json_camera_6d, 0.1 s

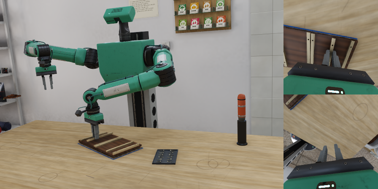R -534 -41 1739, 8 98 20, -94 14 -31, 24. L -232 210 1531, 7 98 20, -65 -10 75, 9. Base. Camera 528, -8 -98 -19
{"right": {"position": [-0.534, -0.041, 1.739], "rotation": [0.331, 0.160, -0.930, -0.940, 0.142, -0.311], "gripper": 0.024}, "left": {"position": [-0.232, 0.210, 1.531], "rotation": [-0.757, 0.183, -0.627, -0.649, -0.104, 0.754], "gripper": 0.009}, "base": [0.000, 0.000, 0.000]}

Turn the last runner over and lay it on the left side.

{"right": {"position": [-0.534, -0.041, 1.739], "rotation": [0.331, 0.160, -0.930, -0.940, 0.142, -0.311], "gripper": 0.024}, "left": {"position": [-0.232, 0.217, 1.532], "rotation": [-0.757, 0.183, -0.627, -0.649, -0.104, 0.754], "gripper": 0.000}, "base": [0.000, 0.000, 0.000]}
